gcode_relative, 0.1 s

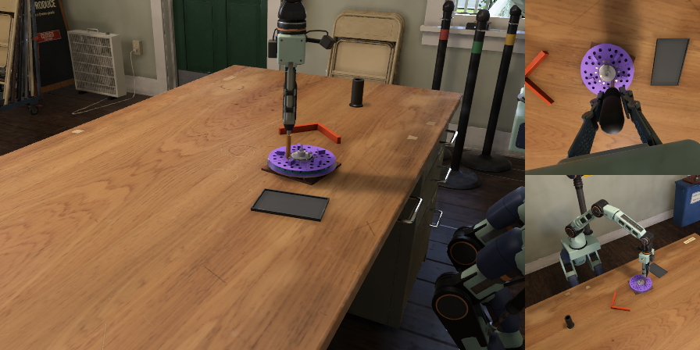R 572 283 145, 0 0 -100, -42 91 0, 32. Base. Camera 110 1312 509, 42 -81 -42, -89 -46 1

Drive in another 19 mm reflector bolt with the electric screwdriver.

G91 G1 X0.0 Y0.0 Z0.0 A0.0 B0.0 C0.0 S0.0
